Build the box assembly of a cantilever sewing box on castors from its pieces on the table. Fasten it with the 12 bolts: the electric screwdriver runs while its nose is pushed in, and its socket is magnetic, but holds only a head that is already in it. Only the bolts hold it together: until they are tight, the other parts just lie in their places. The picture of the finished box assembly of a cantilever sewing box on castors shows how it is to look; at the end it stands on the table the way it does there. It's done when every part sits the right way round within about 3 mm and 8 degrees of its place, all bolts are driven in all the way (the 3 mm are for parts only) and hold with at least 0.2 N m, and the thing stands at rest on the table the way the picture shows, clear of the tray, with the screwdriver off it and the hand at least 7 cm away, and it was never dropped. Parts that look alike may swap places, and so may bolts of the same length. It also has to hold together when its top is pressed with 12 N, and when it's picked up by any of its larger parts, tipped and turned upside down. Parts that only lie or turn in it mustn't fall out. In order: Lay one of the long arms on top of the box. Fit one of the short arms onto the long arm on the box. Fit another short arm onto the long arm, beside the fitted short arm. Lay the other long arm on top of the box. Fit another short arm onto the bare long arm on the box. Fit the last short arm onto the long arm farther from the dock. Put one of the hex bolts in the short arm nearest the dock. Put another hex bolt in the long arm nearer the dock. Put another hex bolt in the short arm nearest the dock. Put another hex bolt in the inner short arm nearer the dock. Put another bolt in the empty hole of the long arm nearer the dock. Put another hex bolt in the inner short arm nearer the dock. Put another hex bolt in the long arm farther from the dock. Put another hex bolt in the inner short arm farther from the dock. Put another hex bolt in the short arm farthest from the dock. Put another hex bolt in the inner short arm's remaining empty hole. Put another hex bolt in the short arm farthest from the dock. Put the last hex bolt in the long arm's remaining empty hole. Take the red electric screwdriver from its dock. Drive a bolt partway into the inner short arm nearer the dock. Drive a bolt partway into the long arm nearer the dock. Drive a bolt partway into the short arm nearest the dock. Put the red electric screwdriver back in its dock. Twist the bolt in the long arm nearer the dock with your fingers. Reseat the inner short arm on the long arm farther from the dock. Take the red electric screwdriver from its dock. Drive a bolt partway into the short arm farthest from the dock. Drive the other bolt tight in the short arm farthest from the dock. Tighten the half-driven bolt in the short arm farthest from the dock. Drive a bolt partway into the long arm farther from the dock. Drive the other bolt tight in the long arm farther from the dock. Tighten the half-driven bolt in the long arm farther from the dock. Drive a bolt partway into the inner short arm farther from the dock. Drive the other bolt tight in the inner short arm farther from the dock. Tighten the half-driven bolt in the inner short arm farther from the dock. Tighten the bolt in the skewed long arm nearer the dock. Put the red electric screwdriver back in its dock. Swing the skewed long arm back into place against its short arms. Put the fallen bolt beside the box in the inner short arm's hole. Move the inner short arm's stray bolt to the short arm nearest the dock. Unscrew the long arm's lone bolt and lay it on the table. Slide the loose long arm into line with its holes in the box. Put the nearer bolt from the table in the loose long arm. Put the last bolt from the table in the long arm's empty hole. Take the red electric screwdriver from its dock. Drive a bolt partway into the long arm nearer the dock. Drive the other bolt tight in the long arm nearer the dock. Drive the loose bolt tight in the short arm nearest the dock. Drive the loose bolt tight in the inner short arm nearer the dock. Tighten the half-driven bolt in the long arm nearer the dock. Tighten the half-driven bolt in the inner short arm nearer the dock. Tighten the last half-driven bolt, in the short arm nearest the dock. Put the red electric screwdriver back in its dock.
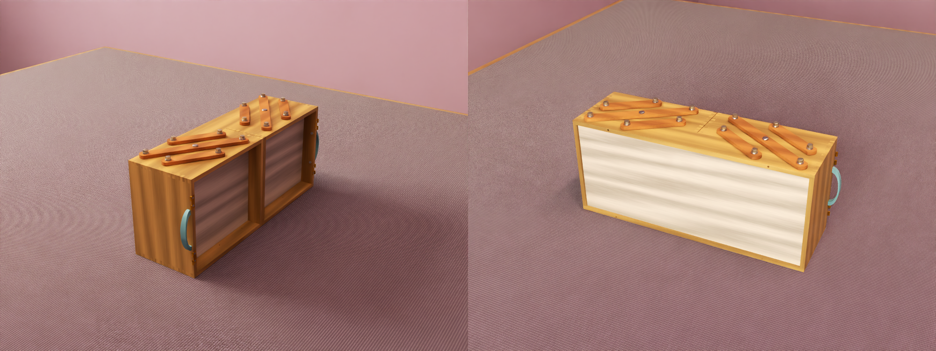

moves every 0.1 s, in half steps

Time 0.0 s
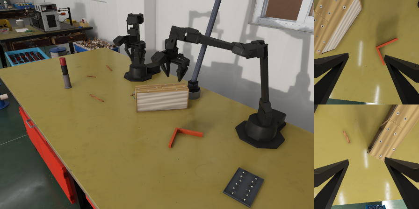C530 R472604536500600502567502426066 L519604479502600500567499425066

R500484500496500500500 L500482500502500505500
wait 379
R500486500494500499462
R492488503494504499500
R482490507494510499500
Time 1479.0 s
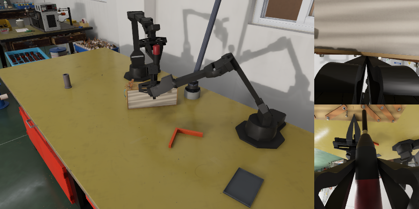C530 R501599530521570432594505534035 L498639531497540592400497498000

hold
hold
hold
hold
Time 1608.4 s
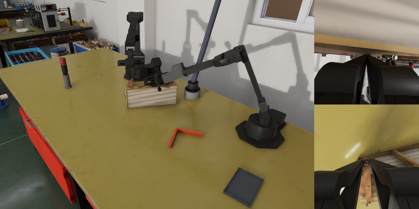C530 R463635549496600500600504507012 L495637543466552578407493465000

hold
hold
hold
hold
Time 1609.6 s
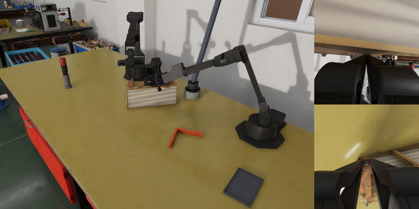C530 R463635549496600500600504507012 L495637543466552578407493465000

hold
hold
hold
hold
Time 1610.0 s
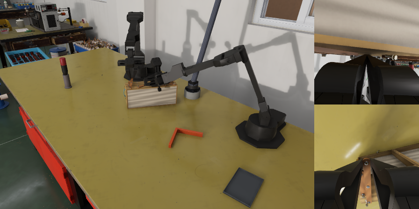C530 R463635549496600500600504507012 L495637543466552578407493465000

hold
hold
hold
hold
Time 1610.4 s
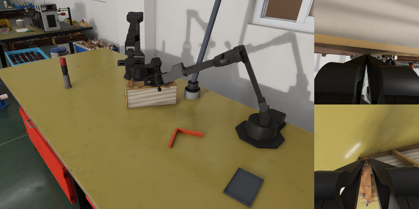C530 R463635549496600500600504507012 L495637543466552578407493465000

hold
hold
hold
hold
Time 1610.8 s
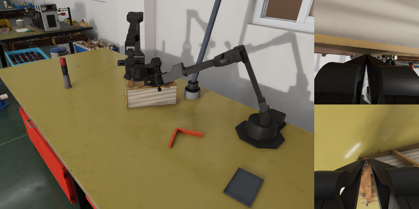C530 R463635549496600500600504507012 L495637543466552578407493465000

hold
hold
hold
hold
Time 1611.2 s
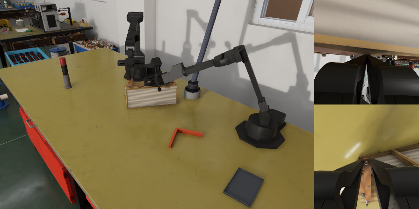C530 R463635549496600500600504507012 L495637543466552578407493465000

hold
hold
hold
hold
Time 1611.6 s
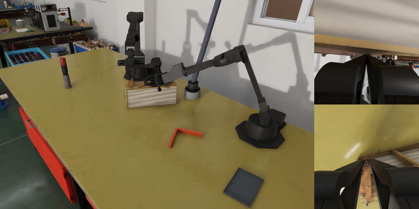C530 R463635549496600500600504507012 L495637543466552578407493465000

R501464483487502501500
R511474485489506500500
R519482487492512499500
R524484485492516499500
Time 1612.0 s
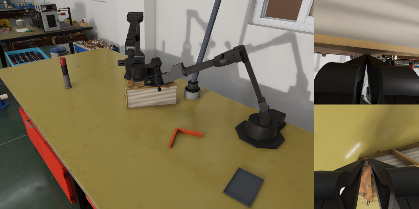C530 R464635549496600500600504504012 L495637543466552578407493465000

R527484484492516499500
R528482482492516499500
R527480479490516498500
R527480479490516498500 L516582483
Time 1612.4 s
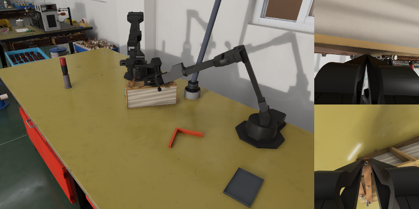C530 R467635549496600500600504494012 L495637543467552578407493465000

R525480478490514498500
R525478478490514498500
R526478476490514498500
R525478478490516498500
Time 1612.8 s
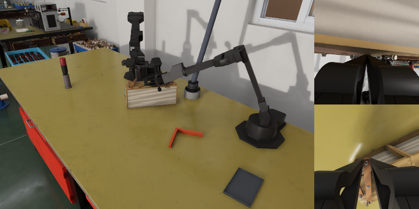C530 R470635548496600500599504484012 L495637543467552578407493465000

R525478478489516500500
R525478478489516500500
R525478478491516500500
R525476478492514499500
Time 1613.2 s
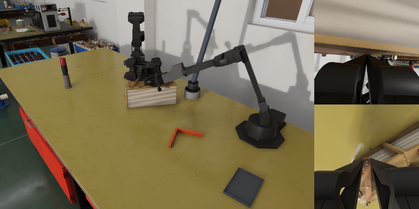C530 R473635547496600500597504474012 L495637542466552578407493465000

R521476478492512499500
R515476481492508499500
hold
hold
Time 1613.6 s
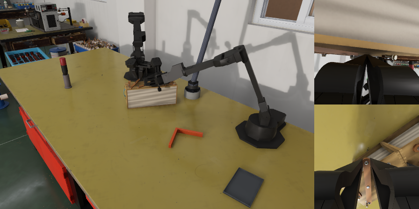C530 R474635547496600501595504469012 L495637543466552578407493465000

R507478484
hold
hold
hold
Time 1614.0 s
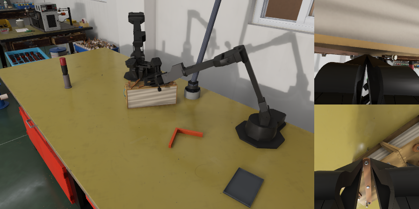C530 R474635547496600501595504469012 L495637542466552578407493465000

hold
hold
hold
hold
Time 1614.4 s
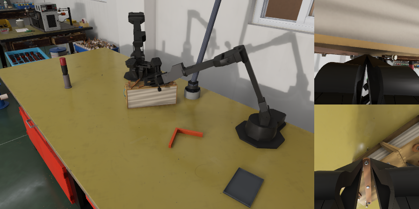C530 R474635547496600501595504469012 L495637542466552578407493465000

hold
hold
hold
hold
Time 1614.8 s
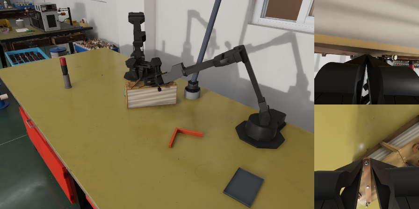C530 R474635547496600501595504469012 L495637542466552578407493465000

hold
hold
hold
hold
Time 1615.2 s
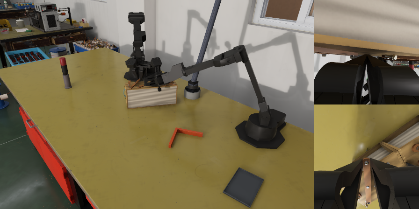C530 R474635547496600501595504469012 L495637542466552578407493465000

hold
hold
hold
hold
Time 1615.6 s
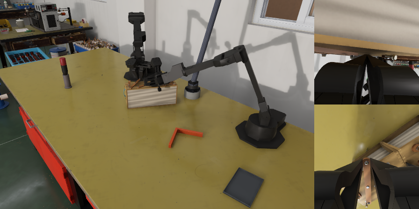C530 R474635547496600501595504469012 L495637542466552578407493465000

hold
hold
R505478485
hold
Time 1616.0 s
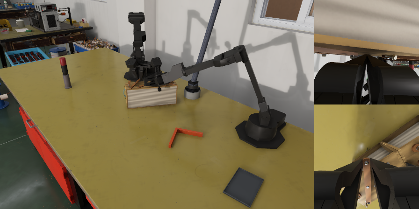C530 R474635547496600501595504469012 L495637542466552578407493465000

hold
hold
hold
hold
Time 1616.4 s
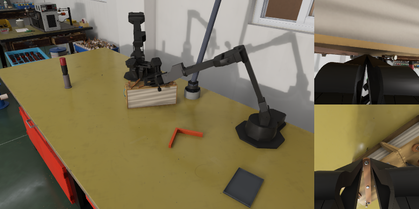C530 R474635547496600501595504469012 L495637542466552578407493465000

hold
hold
hold
hold
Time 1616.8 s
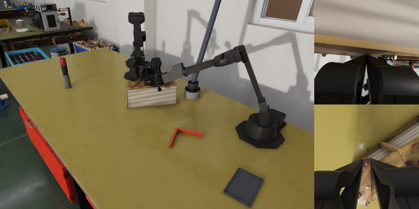C530 R474635547496600501595504469012 L495637542466552578407493465000

hold
hold
hold
hold
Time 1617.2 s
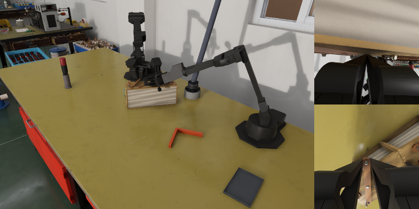C530 R474635547496600501595504469012 L495637542466552578407493465000

hold
hold
hold
hold
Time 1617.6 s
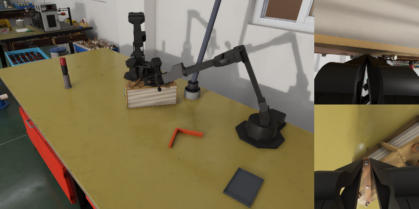C530 R474635547496600501595504469012 L495637542466552578407493465000

hold
hold
hold
hold
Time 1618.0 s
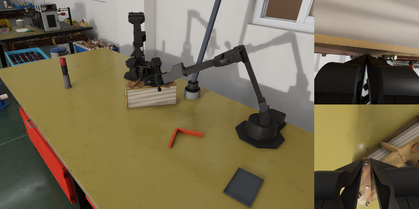C530 R474635547496600501595504469012 L495637542466552578407493465000

hold
hold
hold
hold
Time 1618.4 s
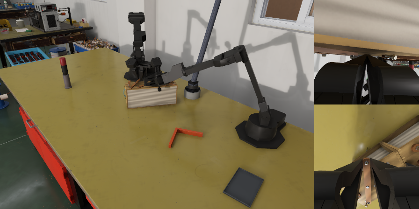C530 R474635547496600501595504469012 L495637542466552578407493465000

hold
hold
hold
hold
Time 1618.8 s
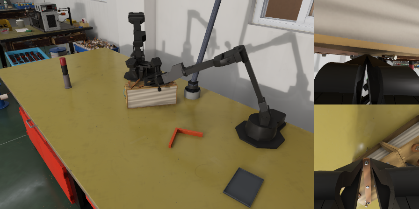C530 R474635547496600501595504469012 L495637542466552578407493465000

hold
hold
hold
hold
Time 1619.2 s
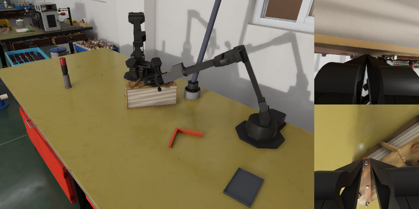C530 R474635547496600501595504469012 L495637542466552578407493465000

hold
hold
hold
R502476486 L517586481
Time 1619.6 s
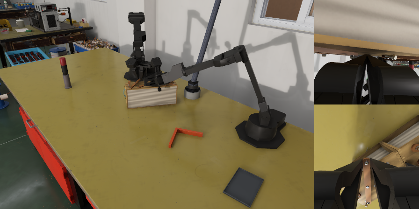C530 R474635547496600501595504469012 L495637542466552578407493465000

R500474485492500499500 L517590481
R498472484495500498500 L520594480484502486500
R497470483 L520600480
R497470483 L520604480483502484500
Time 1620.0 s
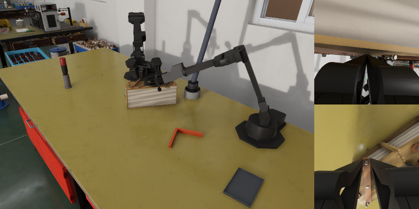C530 R474635547496600502595504469012 L495637542466552578407492465000

L522610479
R497470483
hold
hold
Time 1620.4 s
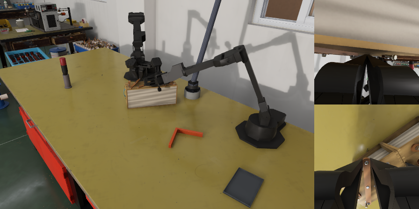C530 R474635547497600503595504469012 L495637543466552578407492465000

L522612479
hold
hold
hold
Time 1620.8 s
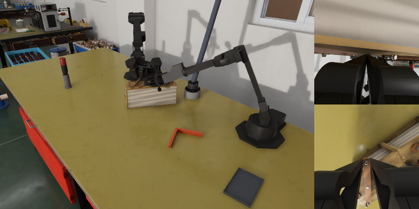C530 R474635547497600503595504469012 L495637543466552578407492465000

hold
hold
hold
L522612479481502483500
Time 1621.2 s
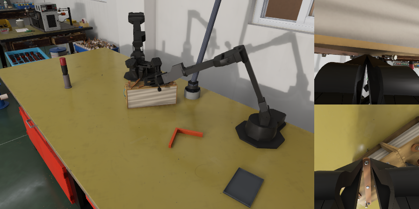C530 R474635547497600503595504469012 L495637543466552578407492465000

hold
hold
hold
hold
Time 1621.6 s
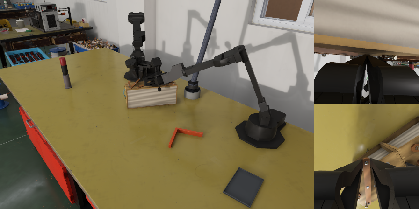C530 R474635547497600503595504469012 L495637543466552578407493465000

hold
hold
hold
hold
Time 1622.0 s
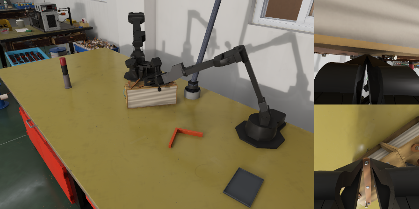C530 R474635547497600503595504469012 L495637543466552578407493465000

hold
hold
hold
hold
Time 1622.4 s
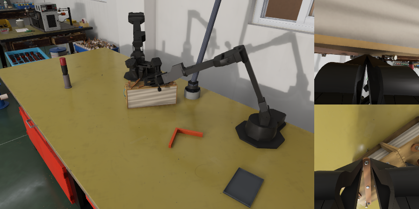C530 R474635547497600503595504469012 L495637543466552578407493465000

hold
hold
hold
hold
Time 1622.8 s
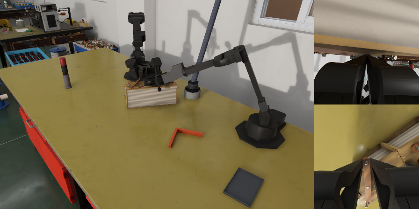C530 R474635547497600503595504469012 L495637543466552578407493465000

hold
hold
hold
hold
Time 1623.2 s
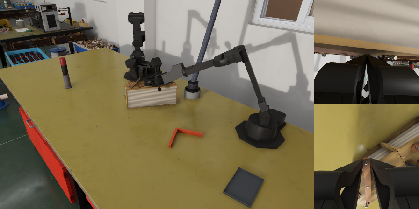C530 R474635547497600503595504469012 L495637543466552578407493465000

hold
hold
hold
hold
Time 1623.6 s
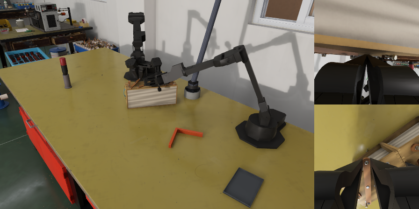C530 R474635547497600503595504469012 L495637543466552578407493465000

hold
hold
hold
hold
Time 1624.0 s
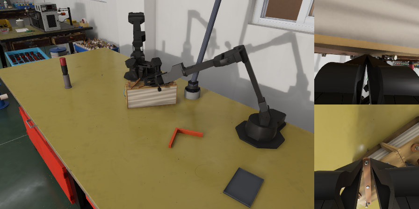C530 R474635547497600503595504469012 L495637543466552578407493465000

hold
hold
hold
hold
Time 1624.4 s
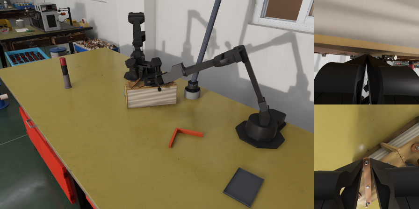C530 R474635547497600503595504469012 L495637543466552578407493465000

hold
hold
hold
hold
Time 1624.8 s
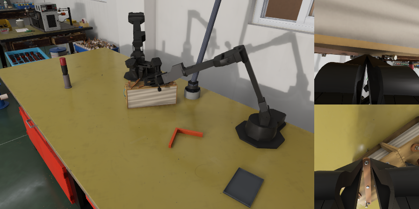C530 R474635547497600503595504469012 L495637543466552578407493465000

hold
hold
hold
hold
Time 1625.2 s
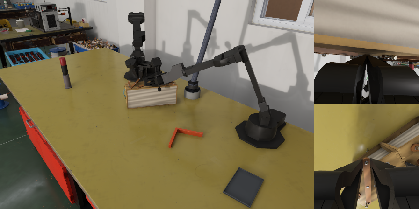C530 R474635547497600503595504469012 L495637543466552578407493465000

hold
hold
hold
hold
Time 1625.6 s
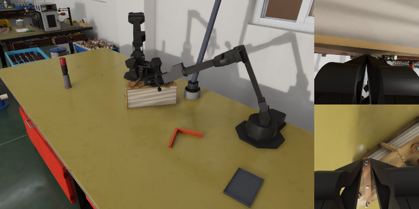C530 R474634547497600503595504469012 L495637543466552578407493465000

hold
hold
hold
R497468483492500499500
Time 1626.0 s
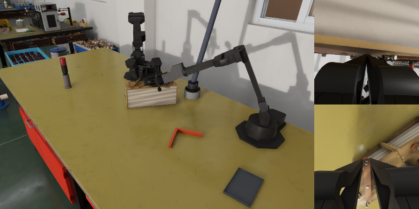C530 R474634547497600503595504469012 L495637543466552578407493465000

R495466482492498499500 L523614477
R495464482493498497500 L523616477
R495462482493498497500 L524618476
L524620476480502482500
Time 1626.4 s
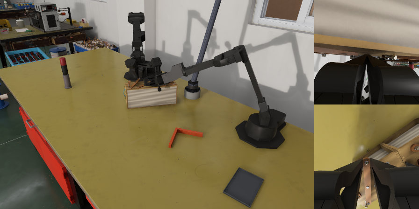C530 R474634547497600504595504470012 L495637543466552578407493465000

L526622476
hold
hold
hold
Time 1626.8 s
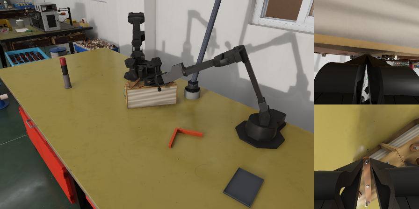C530 R474633547498600505595504470012 L495637543466552578407493465000

hold
hold
hold
hold
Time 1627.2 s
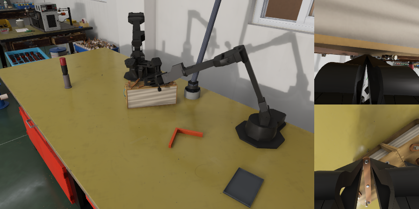C530 R474633547498600505595504470012 L495637543466552578407493465000

hold
hold
hold
hold
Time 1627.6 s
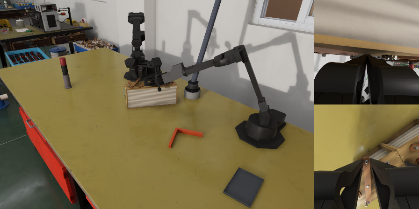C530 R474633547498600505595504470012 L495637543466552578407493465000

hold
hold
hold
hold
